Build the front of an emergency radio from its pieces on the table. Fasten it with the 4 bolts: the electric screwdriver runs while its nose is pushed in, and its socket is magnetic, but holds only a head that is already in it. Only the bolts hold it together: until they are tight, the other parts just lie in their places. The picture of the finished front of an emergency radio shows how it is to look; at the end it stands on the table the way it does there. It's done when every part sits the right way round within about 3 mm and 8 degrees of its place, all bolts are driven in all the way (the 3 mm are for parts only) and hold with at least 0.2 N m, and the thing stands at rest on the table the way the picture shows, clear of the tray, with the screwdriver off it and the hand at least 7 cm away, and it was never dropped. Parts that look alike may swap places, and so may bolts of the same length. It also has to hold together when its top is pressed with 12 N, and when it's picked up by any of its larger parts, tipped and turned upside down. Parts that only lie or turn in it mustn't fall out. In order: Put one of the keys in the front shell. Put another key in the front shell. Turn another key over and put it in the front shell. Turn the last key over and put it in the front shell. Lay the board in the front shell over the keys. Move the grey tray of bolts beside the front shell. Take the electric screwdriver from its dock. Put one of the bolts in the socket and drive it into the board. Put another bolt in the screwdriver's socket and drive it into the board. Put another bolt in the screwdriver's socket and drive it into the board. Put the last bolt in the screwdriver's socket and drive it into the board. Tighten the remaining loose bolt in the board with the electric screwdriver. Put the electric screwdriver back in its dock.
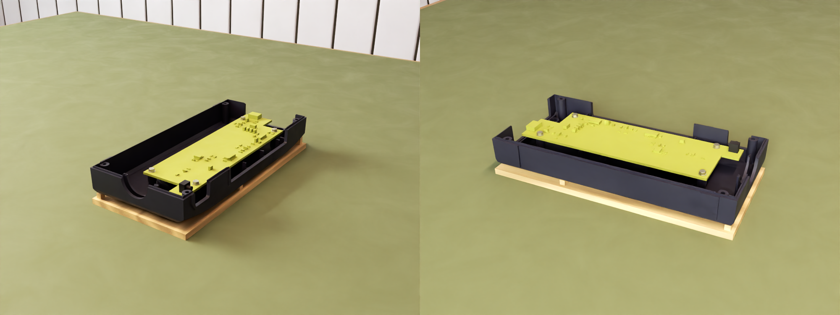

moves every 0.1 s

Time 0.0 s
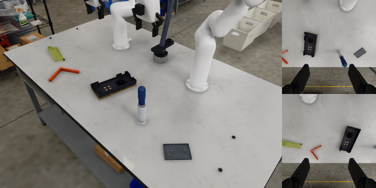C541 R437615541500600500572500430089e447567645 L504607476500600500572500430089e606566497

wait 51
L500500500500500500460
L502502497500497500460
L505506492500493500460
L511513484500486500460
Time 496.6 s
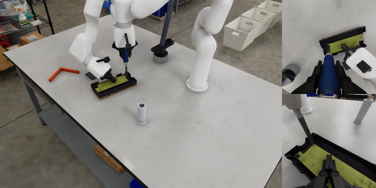C541 R460690499578552466460500409000e455576572 L477652504500600499403500474034e580561504

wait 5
L500495500
L500489500
L499482500500498500500
L499478501500494500500
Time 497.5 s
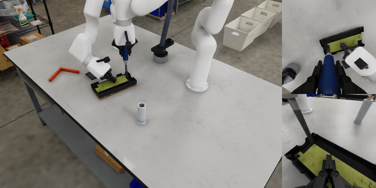C541 R460690499578552466460500409000e455576572 L477649504500600499404500474034e581561505

L495481508500486500500
L488487517500479501500
R500503501 L486498522501475500500
L485502522501475501500
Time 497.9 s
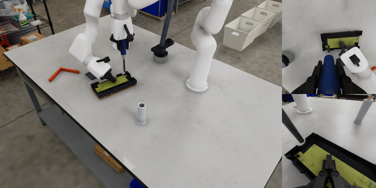C541 R460690499578552466460500409000e455576572 L473644510499600500414499449034e578561505

L489507515501479501500
L495513508501485500500
L498515502500491500500
L500515500
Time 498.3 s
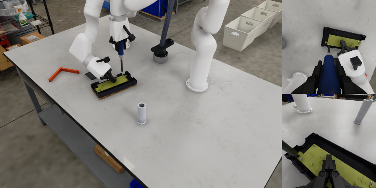C541 R460690499578552465460500409000e455576572 L470648514499600500429500430034e574561505

L500513501500499500500
L501512500
L500507500
hold
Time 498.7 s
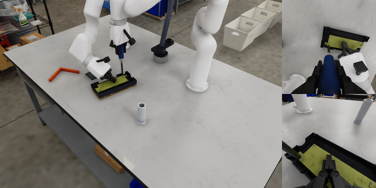C541 R460690499578552465460500409000e455576572 L470653514499600500429500429034e573561505

L499500500500500501500
hold
L500499500
hold
hold
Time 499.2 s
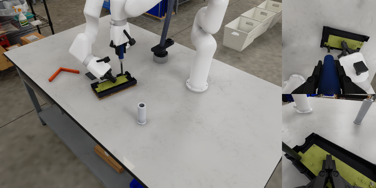C541 R460690499578552465460500409000e455576572 L470653514499600500429499429034e573561505

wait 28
L501501500
L501502500
L501502500
hold
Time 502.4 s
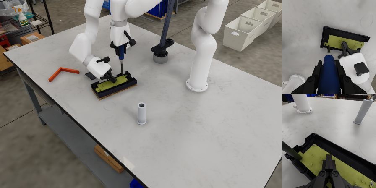C541 R460690499578552465460500409000e455576572 L471654514499600500429499429034e573561505

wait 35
L500500500
hold
L500501500500504500500
L500501500500512500500
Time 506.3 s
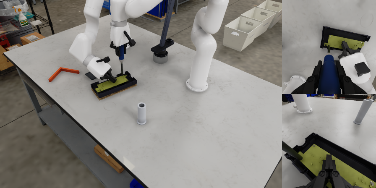C541 R460690499578552465460500409000e455576572 L471655514499600500426499432034e573561505

L500501500500518500500
L500500500500520500500
L500500500500519500500
L500501500500520500500
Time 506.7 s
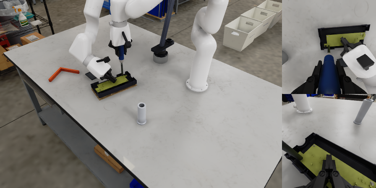C541 R460690499578552465460500409000e455576572 L471655514499600501410499456034e573561505

L500501500500520500500
L500501500500520500500
L500500500500519500500
L500500500500519500500
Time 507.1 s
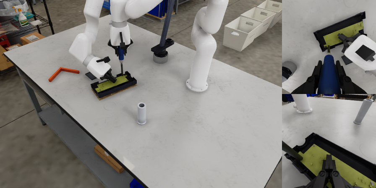C541 R460690499578552465460500409000e455576572 L470655514499600501401499483034e572561505

L500500500500520500500
L500500500500520500500
L499499500500519500500
L499500500500519499500
